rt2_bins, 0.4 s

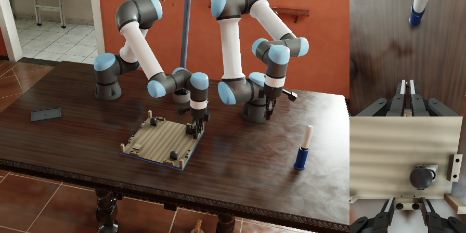R 357 164 51, 0 1 -100, -99 12 0, 46. L 398 468 230, -1 0 -100, 100 0 -1, 6. Camera 1724 401 1075, -80 -20 -56, -25 97 1

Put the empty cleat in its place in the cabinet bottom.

0 128 128 121 128 128 128 154 128 128 128 128 128 128 255
